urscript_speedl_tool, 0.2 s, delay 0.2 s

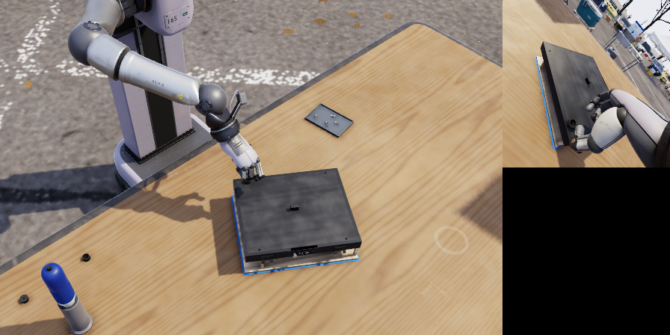R 2 924 761, 3 100 9, 66 4 -75, 18, tips 13 18 91, 14 60 92, 6 36 62, -8 34 55. Base. Camera 1788, 1 77 64, 100 -1 0

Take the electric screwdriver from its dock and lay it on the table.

speedl(in_tool([0.009, -0.006, -0.130, 0.00, 0.00, 0.00]), a=5)
rq_move(197)
set_thumb([0.000, 0.000, 0.000])
set_index([0.000, 0.000, 0.000])
set_middle([0.000, 0.000, 0.000])
set_ring([0.000, 0.000, 0.000])
set_base([0.000, 0.000, 0.00])
